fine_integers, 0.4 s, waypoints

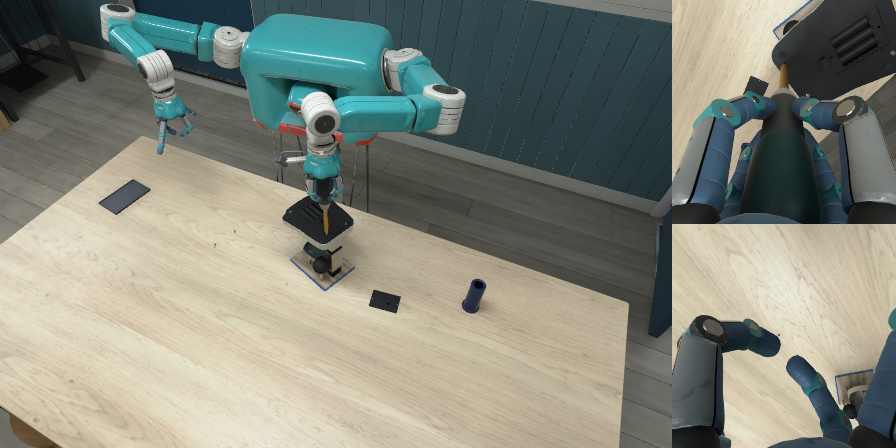R 326 -330 301, 0 1 -100, 0 100 1, 12, tips 0 -13 111, 96 0 108, 0 12 111, -95 0 110. L 503 175 362, 1 0 -100, -34 -94 0, 22, tips 0 17 123, 16 0 123, 0 -19 122, -18 0 122. Base. Camera 1212 430 1079, -64 -21 -74, -29 96 -1
32573,-33009,30094,30,31399,82,1182,0,-1301,11125,9638,0,10837,0,1221,11115,-9457,0,11007,50268,17513,36244,30933,-5464,84,2235,0,1697,12270,1587,0,12280,0,-1878,12203,-1788,0,12200,0,0,0

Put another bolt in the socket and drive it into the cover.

32507,-32988,30026,31,31417,76,1160,0,-1297,11125,9660,0,10875,0,1213,11131,-9643,0,10823,50272,17482,35751,30935,-5445,67,758,100,-603,10870,-1612,-400,9980,300,1410,9809,1011,-400,10402,21,-1,0
